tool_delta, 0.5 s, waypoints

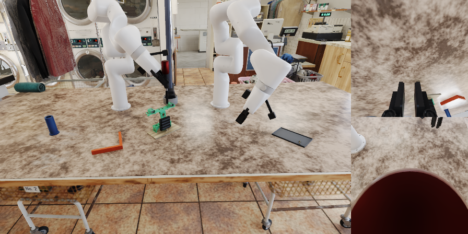R -65 259 925, 65 76 -3, -4 0 -100, 30. L 287 411 793, -45 89 7, -50 -19 -84, 14. Camera 525, -1 45 89, 100 3 0

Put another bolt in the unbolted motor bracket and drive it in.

R500500499500500500470 L586460468514523425500
